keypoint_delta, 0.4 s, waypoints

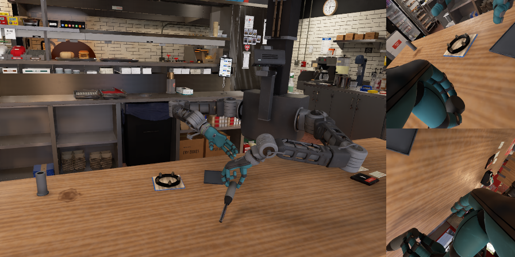R 146 433 1181, 19 28 -94, 87 40 29, 96, tips 15 -12 123, 21 105 124, 4 106 125, -13 107 122. L 182 520 1048, -7 100 0, 93 7 -36, 27, tips 15 -26 124, 23 -67 125, 6 -67 126, -10 -43 56. Base. Camera 623, 1 27 96, 100 -3 0

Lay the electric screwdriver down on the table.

R500500500t500500500i500500500m500500499r500499500 L502554515478492456507498451t505464485i498518494m499517493r500500500
